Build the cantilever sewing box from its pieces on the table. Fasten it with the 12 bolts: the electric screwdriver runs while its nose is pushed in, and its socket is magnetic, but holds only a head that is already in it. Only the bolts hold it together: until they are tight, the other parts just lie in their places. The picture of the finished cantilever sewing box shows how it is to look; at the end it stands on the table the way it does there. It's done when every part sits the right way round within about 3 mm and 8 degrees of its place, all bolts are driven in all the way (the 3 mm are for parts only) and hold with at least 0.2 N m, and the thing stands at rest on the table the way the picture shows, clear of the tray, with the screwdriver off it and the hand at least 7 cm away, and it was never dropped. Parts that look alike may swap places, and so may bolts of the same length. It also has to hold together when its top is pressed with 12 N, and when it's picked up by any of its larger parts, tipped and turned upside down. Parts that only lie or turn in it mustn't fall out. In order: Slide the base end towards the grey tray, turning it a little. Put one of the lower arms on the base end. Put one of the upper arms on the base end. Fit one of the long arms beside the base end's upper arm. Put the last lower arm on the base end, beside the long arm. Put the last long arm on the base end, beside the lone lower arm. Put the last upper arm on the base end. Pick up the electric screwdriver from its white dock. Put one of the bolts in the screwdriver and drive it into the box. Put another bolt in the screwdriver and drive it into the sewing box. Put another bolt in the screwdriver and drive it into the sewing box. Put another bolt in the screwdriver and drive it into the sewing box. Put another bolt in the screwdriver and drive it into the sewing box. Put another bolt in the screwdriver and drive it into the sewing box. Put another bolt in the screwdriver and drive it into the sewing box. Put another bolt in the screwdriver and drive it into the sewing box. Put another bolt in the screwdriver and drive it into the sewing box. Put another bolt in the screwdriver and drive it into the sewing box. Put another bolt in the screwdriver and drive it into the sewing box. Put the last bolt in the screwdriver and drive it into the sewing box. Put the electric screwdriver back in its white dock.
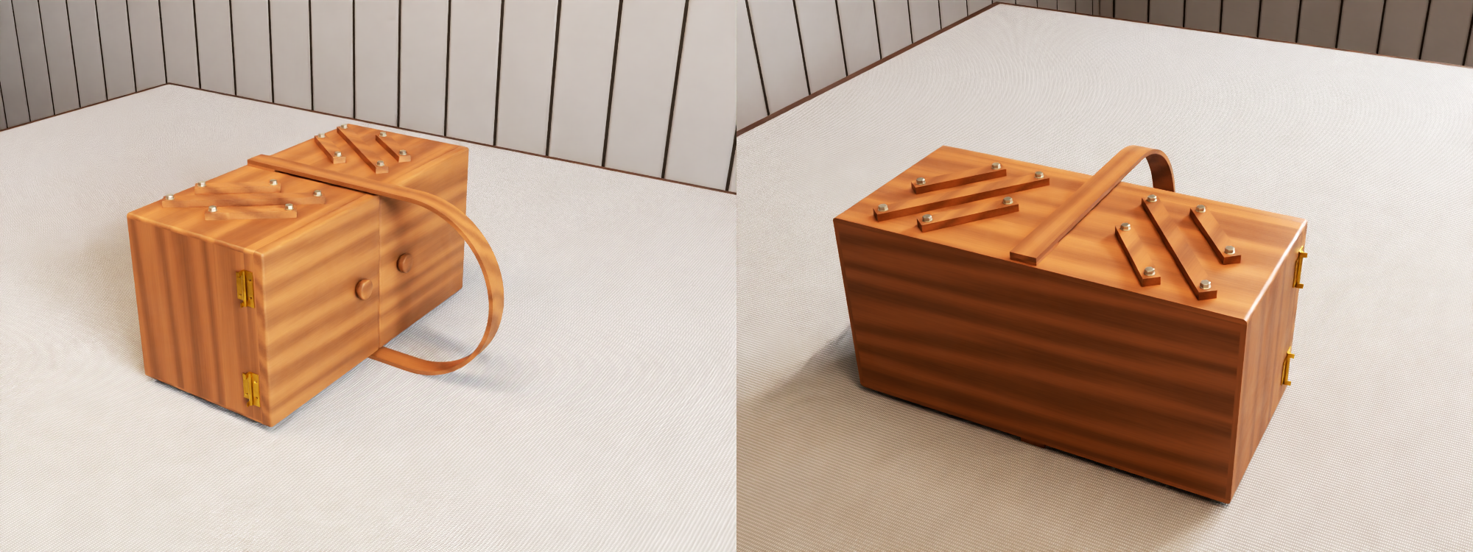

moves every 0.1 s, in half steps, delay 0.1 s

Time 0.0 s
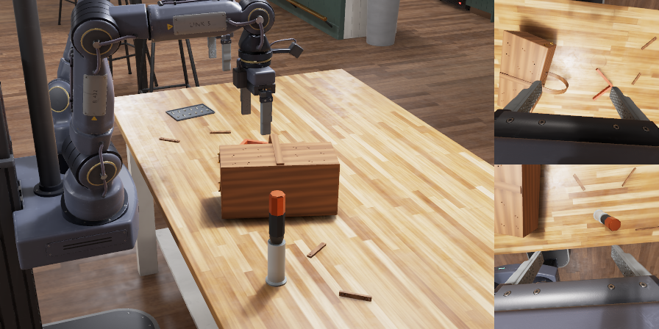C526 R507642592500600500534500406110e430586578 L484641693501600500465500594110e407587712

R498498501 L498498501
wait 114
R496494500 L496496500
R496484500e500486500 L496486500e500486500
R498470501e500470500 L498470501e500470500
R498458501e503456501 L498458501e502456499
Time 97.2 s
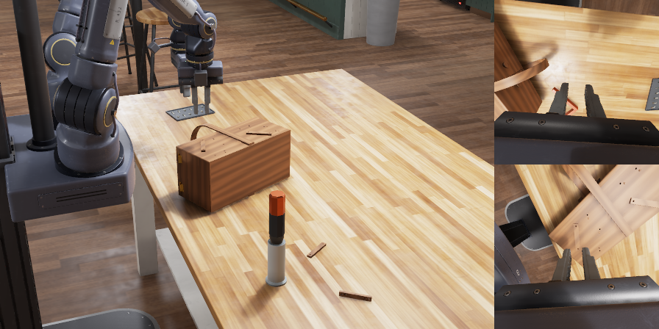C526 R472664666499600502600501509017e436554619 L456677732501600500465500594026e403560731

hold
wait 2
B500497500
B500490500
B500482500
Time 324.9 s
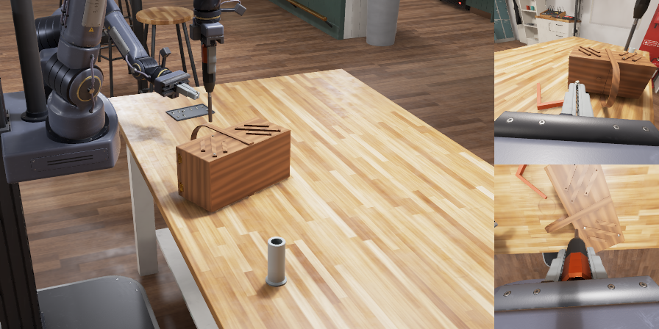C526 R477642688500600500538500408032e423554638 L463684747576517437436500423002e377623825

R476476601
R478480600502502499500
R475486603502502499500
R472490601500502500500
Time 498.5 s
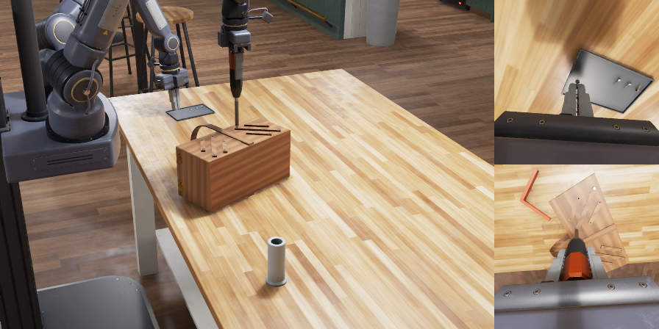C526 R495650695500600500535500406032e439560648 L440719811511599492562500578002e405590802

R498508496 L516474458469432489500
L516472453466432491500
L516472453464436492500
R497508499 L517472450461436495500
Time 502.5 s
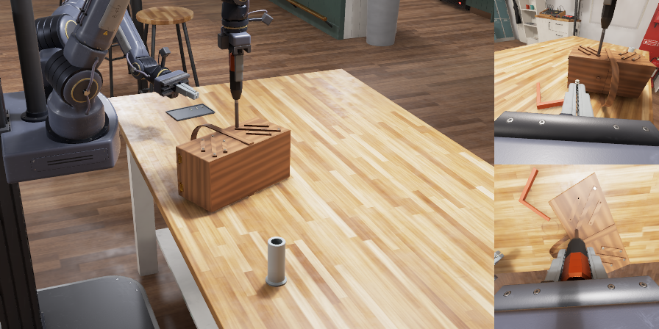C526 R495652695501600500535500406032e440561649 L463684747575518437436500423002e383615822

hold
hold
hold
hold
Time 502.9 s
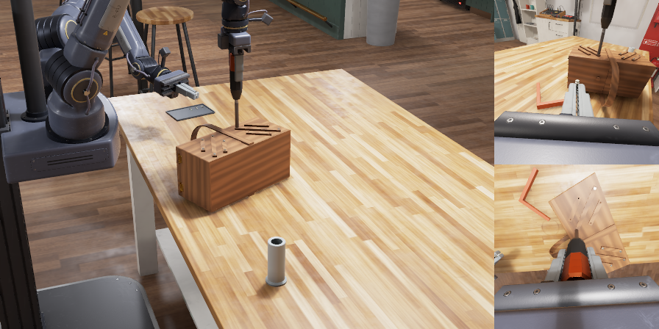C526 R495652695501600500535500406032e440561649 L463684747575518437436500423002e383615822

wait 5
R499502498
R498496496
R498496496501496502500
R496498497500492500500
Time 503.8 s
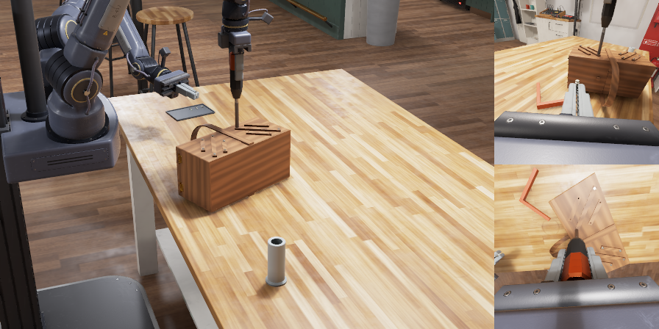C526 R495651695500600500535500406032e439561649 L463684747575518437436500423002e383615822

R496496497500492500500
R496492497
R496482497
R496470500
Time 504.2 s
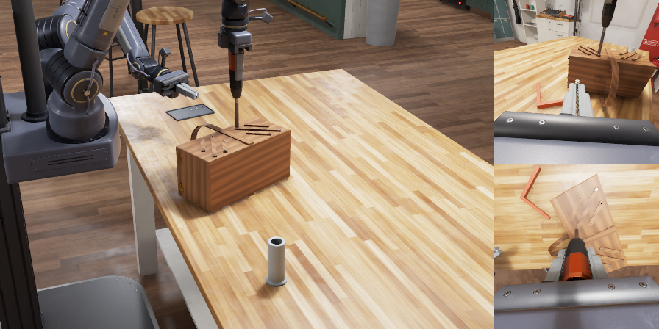C526 R495651695500600501539500408032e439561648 L463684747575518437436500423002e383615822

R488462515
R477458534500502500500
R464460560
R452466577500502500500
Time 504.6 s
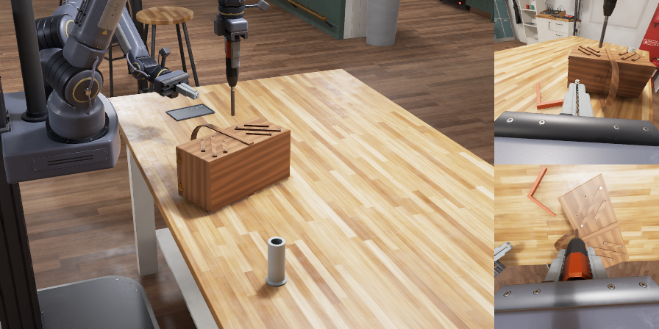C526 R491642700500600500538500408032e437559648 L463684747575518437436500423002e383615822

R447476584500502500500
R449482583
R450488581500502500500
R449488579500504500500
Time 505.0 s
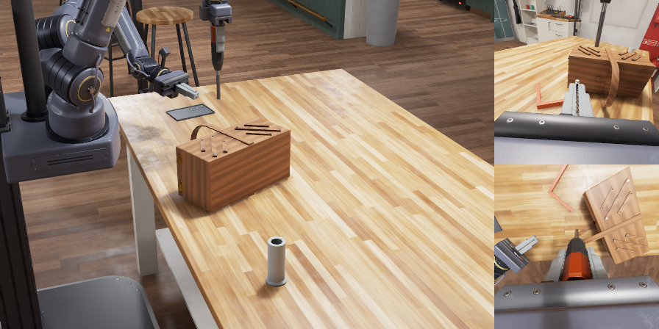C526 R480638719500600500537500407032e435559656 L463684747575518437436500423002e383615822

R447492580
R450494576502502499500
R452500568
R461506555502502499500
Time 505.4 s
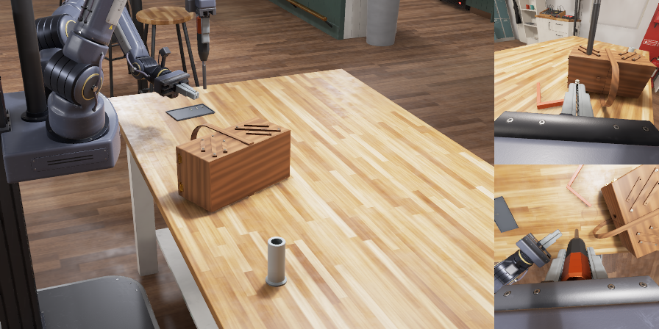C526 R469637737500600500535500406032e434560667 L463684747575518437436500423002e383615822

R476506535
R485502519
R491502509501500502500
R493502508
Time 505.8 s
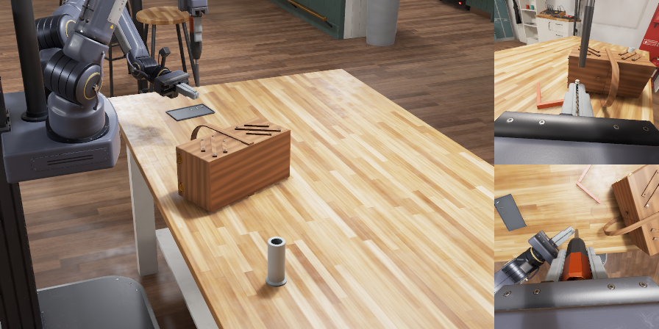C526 R464639745500600500534500406032e433562674 L463684747575518437436500423002e383615822

R493500508
R490500507
R493498504
hold
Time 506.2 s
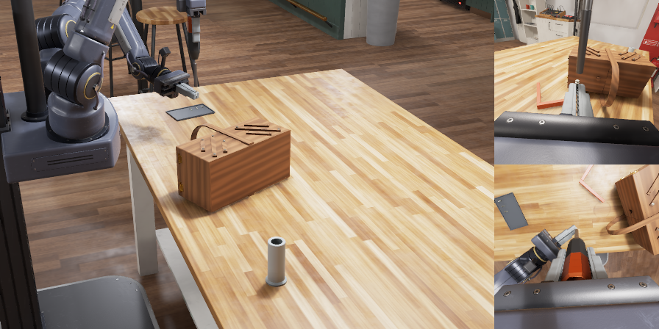C526 R463640747500600500534500406032e433562676 L463684747575518437436500423002e383615822

R498496496
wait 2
R499498498499500498500
hold
R498496496
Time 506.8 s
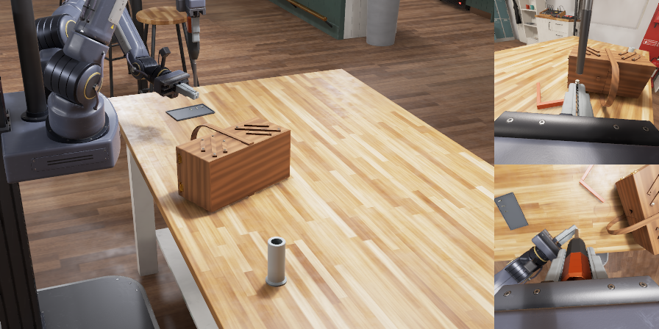C526 R463640747500600500534500406032e433563676 L463684747575518437436500423002e383615822

hold
hold
hold
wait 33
L499496498
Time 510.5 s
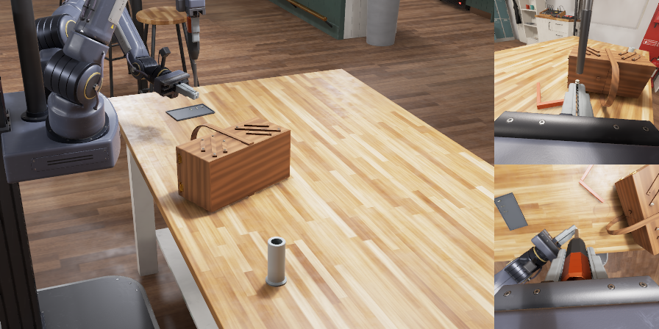C526 R463640747500600500534500406032e433562676 L463684747575518437436500423002e383615822

L498492496
L497486495
L497484495
L496484497
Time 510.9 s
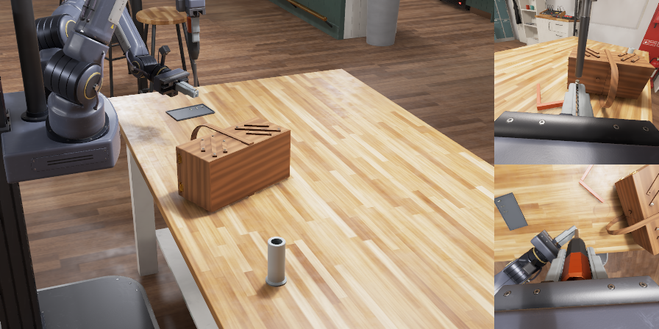C526 R463640747500600500534500406032e433562676 L463682747575518437436500423002e383614822

L499488498
L499492498
L498494496
L498494496499500498500
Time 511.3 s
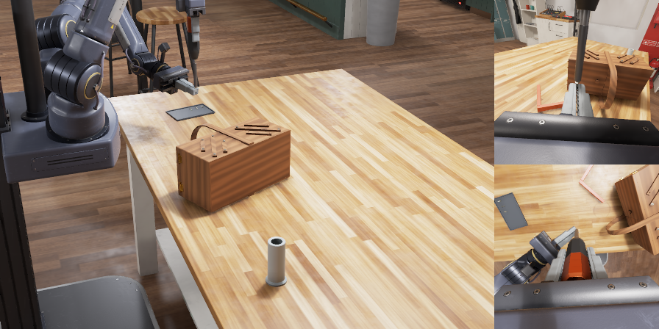C526 R463639747500600500534500406032e433562676 L462680747575518437436500423002e383611822

hold
hold
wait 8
R499500498500486500500
R497498499500472500500
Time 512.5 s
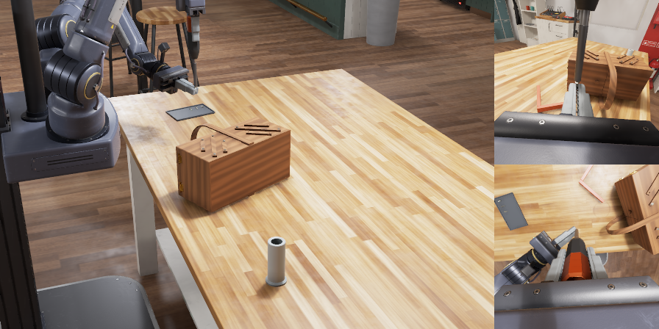C526 R463639747500600500534500406032e433562676 L462680747575518437436500423002e382611822

R497498499502466499500
R497498499502466499500
R499498498502466499500
R499498498502466499500
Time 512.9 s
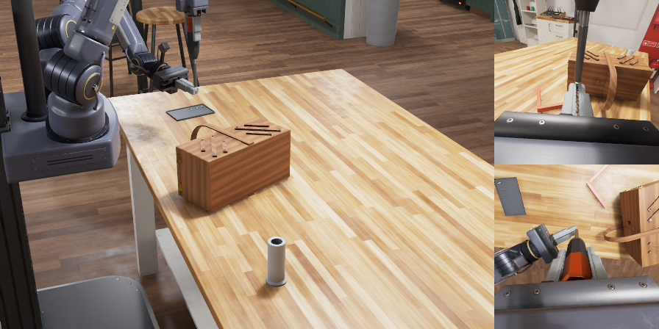C526 R462639747500600500556500417032e434563676 L463680747576518437436500423002e382611822

R499496498503464501500
R497496499500464500500 L498498496
R497498499500466500500
R499500498502466499500
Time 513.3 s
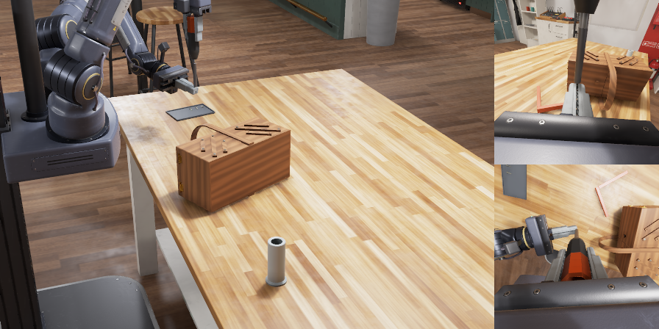C526 R462639747500600499576500435032e436564675 L462679747576517437436500423001e382611822

R498498496503466501500
R498498496502466499500
R497498499502466499500
R499498498501468502500
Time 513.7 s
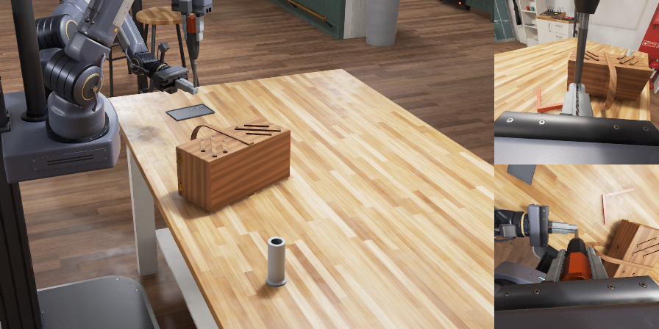C526 R462640747500600500590500457032e437564674 L462680747576518437436500423001e382611822

R499498498501486502500
R499498498502508499500
R496498497502512499500
hold
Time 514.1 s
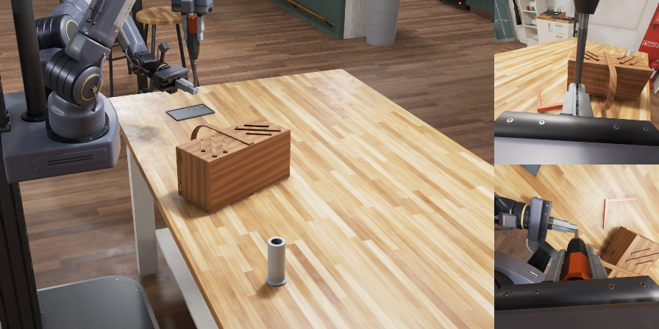C526 R462640747500600500594500467032e438565674 L463680747576518437436500423001e382611822

hold
hold
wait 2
Re495498503
hold
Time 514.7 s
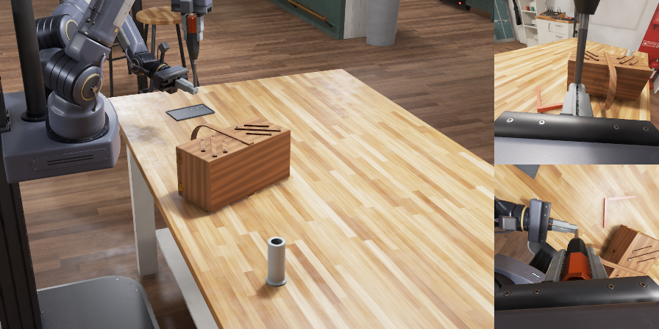C526 R462640747500600500594500465032e438564674 L462679747576518437436500423001e382611822

hold
R499498498
hold
hold
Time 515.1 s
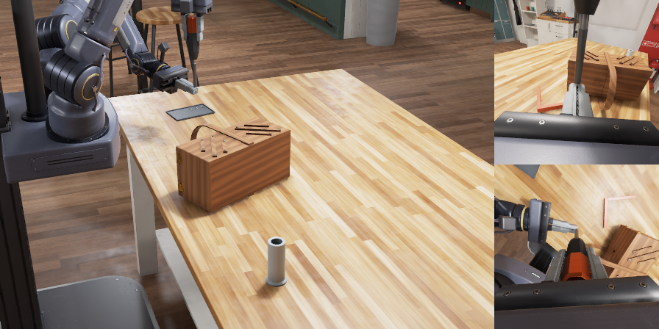C526 R462640747500600500594500465032e437564674 L462679747576518437436500423001e382611822

hold
L498498496500500500514
L498498496500500500510
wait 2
L501500497
hold
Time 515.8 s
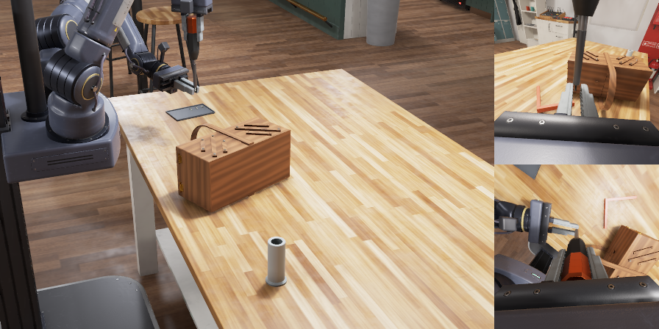C526 R462640747500600500594500465032e437564674 L462679746576517437436500423011e382611822

hold
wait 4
L499504498
L497514499
L496518497
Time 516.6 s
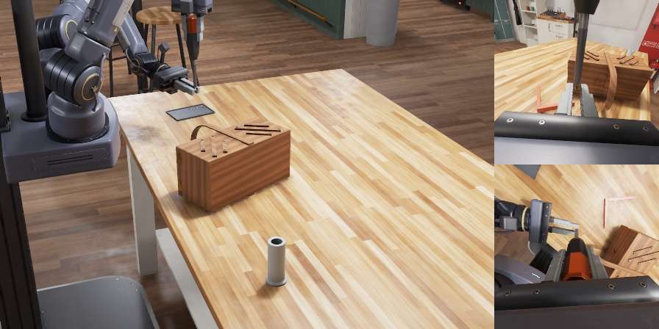C526 R462640747500600500594500465032e437564674 L463680747576518437436500423011e383612822

L498520496
L498514496
L498506496
hold
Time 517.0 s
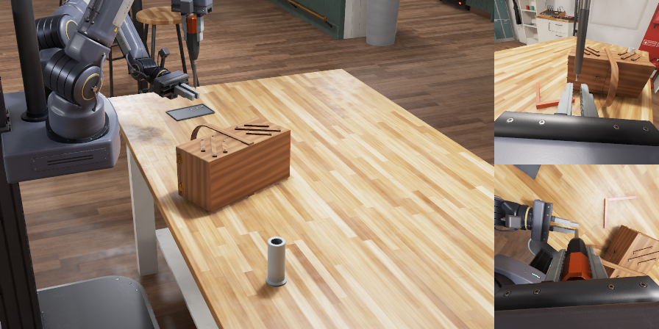C526 R462640747500600500594500465032e437564674 L462684746575517437436500423011e384616823

hold
hold
hold
hold
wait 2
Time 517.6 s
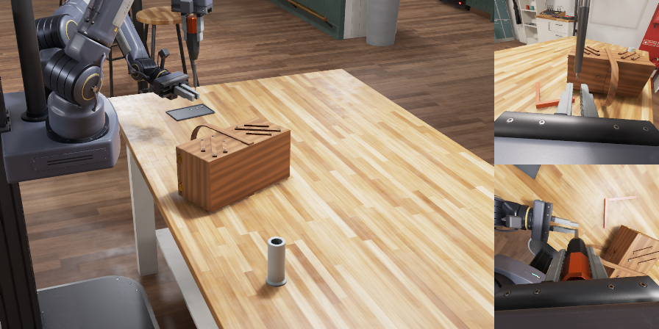C526 R462640747500600500594500465032e437564674 L462684746576517437436500423011e384616823

hold
hold
hold
hold
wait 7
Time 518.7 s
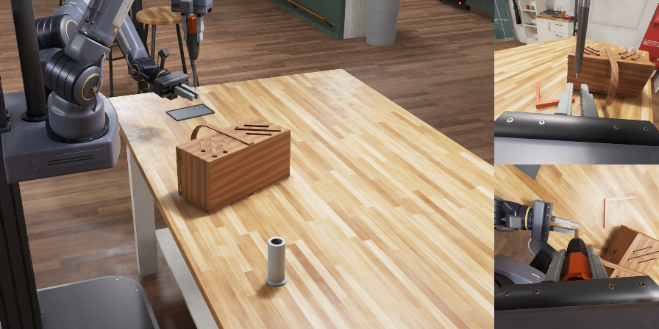C526 R462640747500600500594500465032e437564674 L462684746576517437436500423011e384616823

R503496492500506500500 L499498498508502498500
R512496485500514500500 L498500501520504494500e496488497
R531498468500522500500 L497506508536508488500
R553498450500530500500 L496512518553514481500
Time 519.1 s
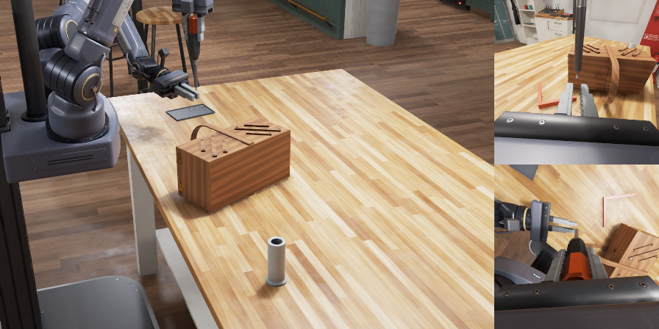C526 R463640746500600500592500460032e437564674 L462685747575520437435506424011e383615822

R567498438500534500500 L496514527564518480500
R574498434500534500500 L495518534568522478500
R577498432500536500500 L493520542568526478500
R575498431499534498500 L492520545567530481500
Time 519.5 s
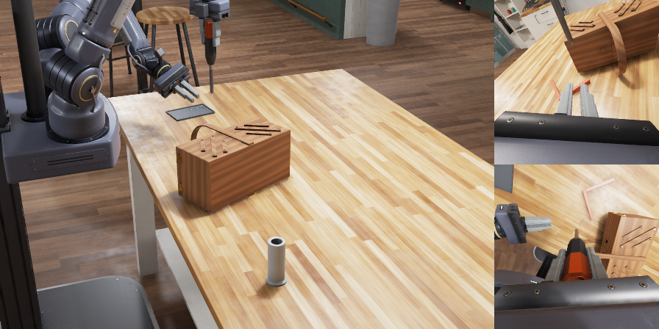C526 R478640734500600500579500439032e440564667 L462688753571538440430547446011e383605819

R574500430499532498500 L493520547567534481500
R572500430502532499500 L494520548563536483500
R576502430502534499500 L493524551561538483500
R578504429500536500500 L491526552561542483500
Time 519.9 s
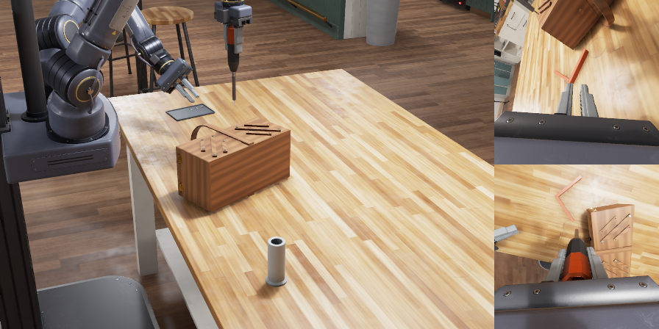C526 R494641719500600500561500421032e443564662 L460693764563556447431573495011e384595815

R576506430500534500500 L491524552559546487500
R572508435499530498500 L491522552555546489500
R557510445499522498500 L490522550553548490500
R539510463 L490522555554554492500
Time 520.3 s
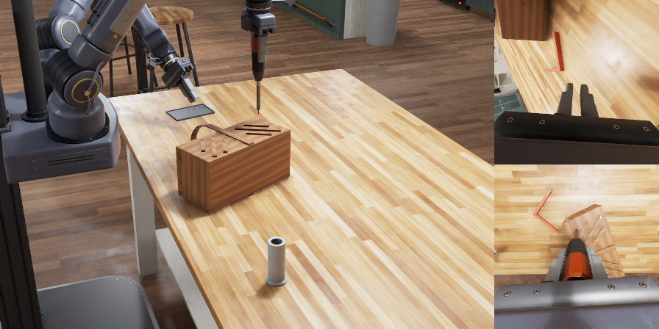C526 R512643705500600500539500408032e449568659 L459698776553572455448569549011e388589809

R519506481500502500500 L490520555551556494500
R507500492 L490522557547556495500
L487524557546558496500
L486524555545562499500
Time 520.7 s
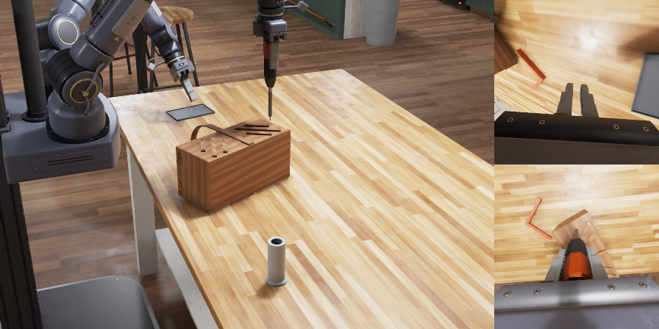C526 R518645699500600500534500406032e452571658 L457703789541585466481544588011e394585804

L488522554541562501500
L489520556539564505500
L489520553535564506500
L489522553533568507500
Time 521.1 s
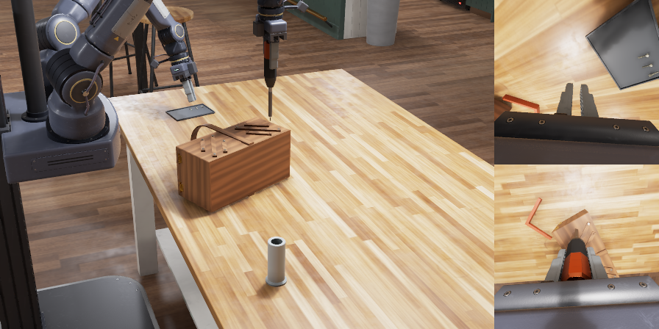C526 R518645700500600500534500406032e452570658 L455708801527594478527515595011e401586801

L491522552532568510500e542518485
L493520551529566512500
L491520552525566514500
L489522556521562514500
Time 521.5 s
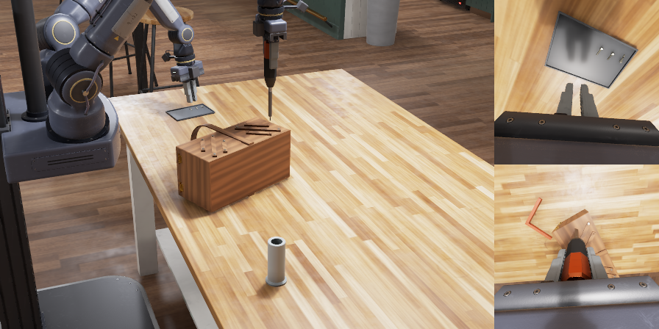C526 R518645700500600500534500406032e452570658 L453713813511599491571498570011e408589799

L489524549515546512500
L492526536508522507500
L494520523
L496508509500500500500
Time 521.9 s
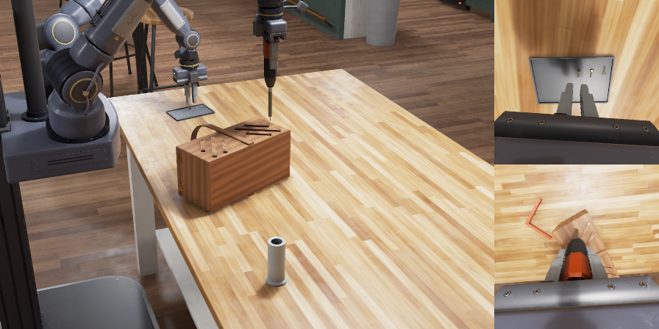C526 R518645700500600500534500406032e452570658 L452719824501600501591499542011e412596800

hold
hold
hold
hold
hold
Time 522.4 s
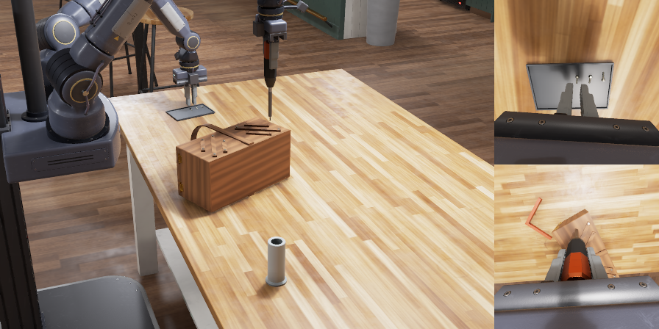C526 R518645700500600500534500406032e452570658 L451720825501600501591499542011e412597801

hold
hold
hold
hold
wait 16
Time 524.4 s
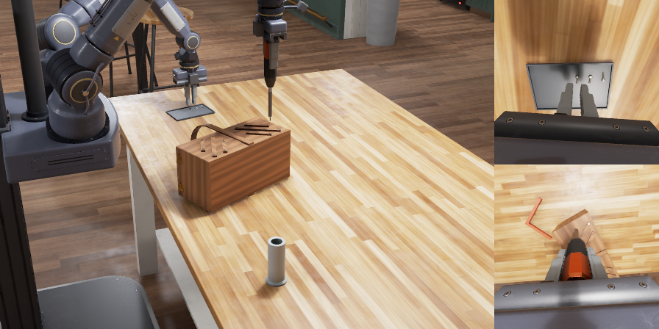C526 R518645700500600500534500406032e452570658 L451720825501600501591499542011e412597801

hold
hold
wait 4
R495498498 L499502498
R490500498 L499510498
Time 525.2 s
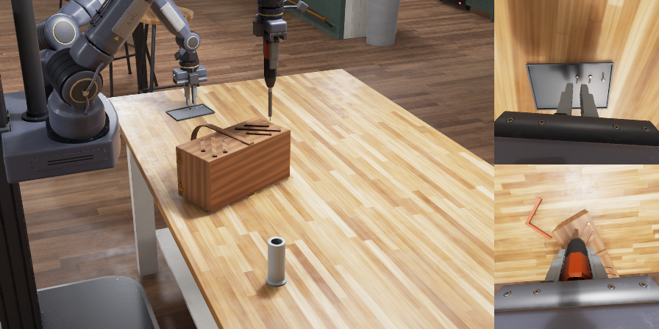C526 R518645700500600500534500406032e452570658 L451720825501600501591499542011e412597801

R488502499 L499516498500502500500
R490504498 L499514498
R492504497 L499510498
L499504498
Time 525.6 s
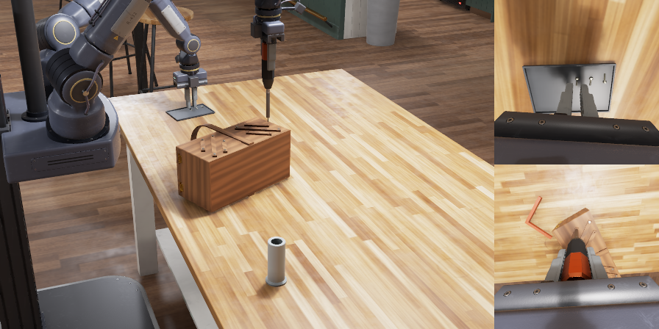C526 R516646700500600500534500406032e451570658 L451723825500600500591499541011e413600801

R497500499 L497502499
L497504499
R497500499
L499502498
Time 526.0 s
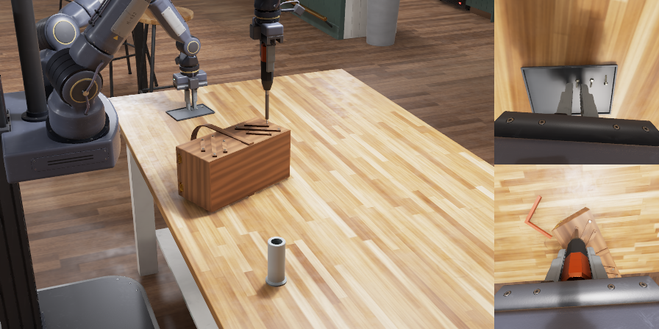C526 R516647700500600500534500406032e451569658 L451724825501600500591499541011e413601802

L498502496
L498504496
L499506498
L497504499
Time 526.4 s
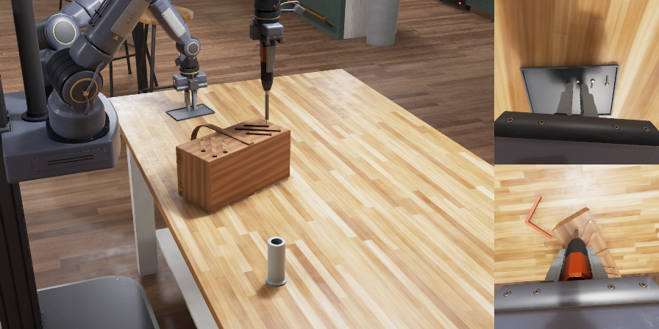C526 R516647700500600500534500406032e451569658 L451725825501600500591499541011e414601802

L497502499
hold
hold
hold
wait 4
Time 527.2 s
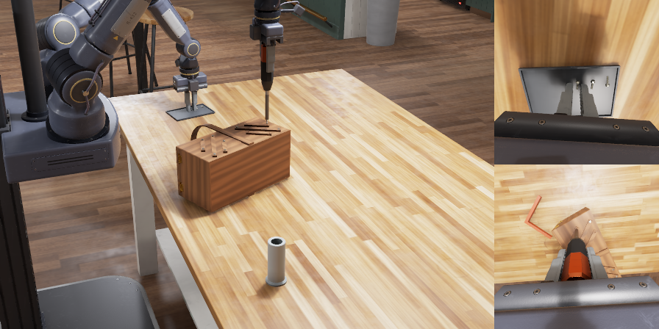C526 R516647700500600500534500406032e451570658 L451726825501600500591499541011e414602802

L497502499500500500489
hold
R499498498
R499498498
hold
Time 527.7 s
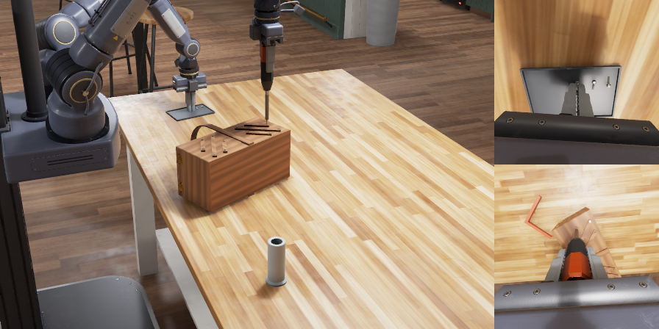C526 R516647700500600500534500406032e451570658 L451726825500600500591500541002e414602802

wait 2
R499498498
R498500496
R496502497
R497502499
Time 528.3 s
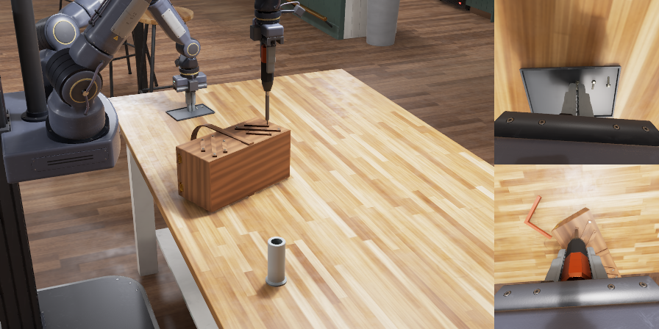C526 R516648699500600500534500406032e452570658 L451726825500600500591500541002e414602802

hold
R500504500
R499504498
R499506498
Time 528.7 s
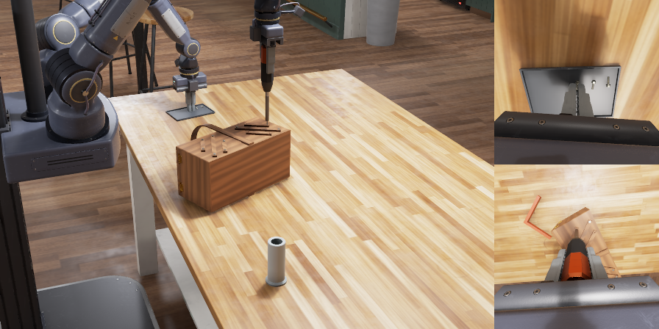C526 R516648699500600500534500406032e452570658 L451726825500600500591500541002e414602802

R497506499
R497506499
R497506499
hold
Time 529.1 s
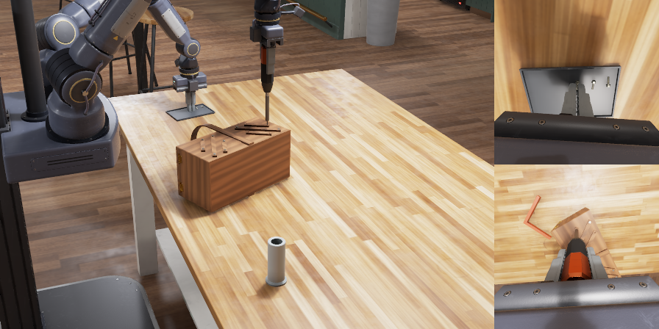C526 R516648700501600500534499406032e452570658 L451726825500600500591500541002e414602802

hold
hold
hold
hold
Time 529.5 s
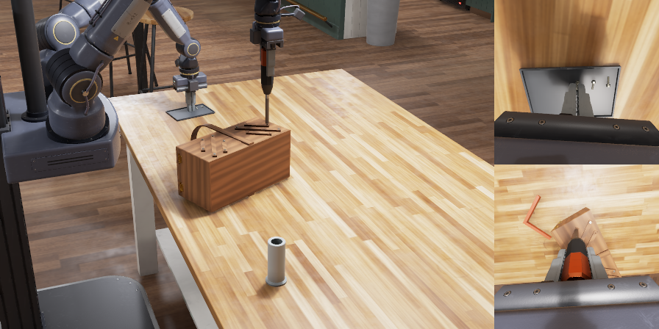C526 R516650700500600500534500406032e452570658 L451726825500600500591500541002e414602802

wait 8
L501500497
R497500499 L500488496
R497502499 L501476493501496497500
R496504497 L501470484494476492500
